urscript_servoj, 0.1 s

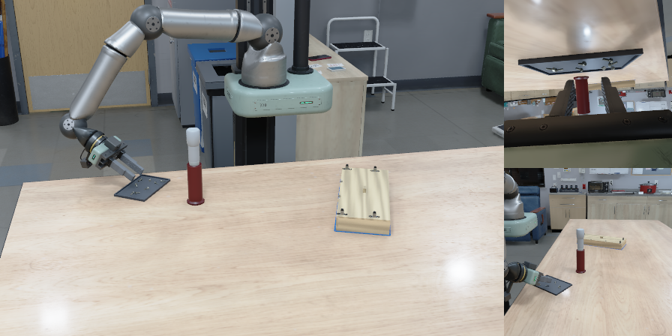R joints 74 75 3 69 38 83 29, 333 -430 41, 46 72 -52, -84 54 0, 36. Torso joints 570. Base. Camera 2040 -420 771, -90 17 -39, 19 98 0
servoj([1.2933, 1.3056, 0.0605, 1.2003, 0.6697, 1.4566, 0.5087])
rq_move(170)
set_torso([0.570])
set_base([0.000, 0.000, 0.0000])

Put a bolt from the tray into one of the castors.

servoj([1.3445, 1.2722, 0.0793, 1.3093, 0.7650, 1.3675, 0.5139])
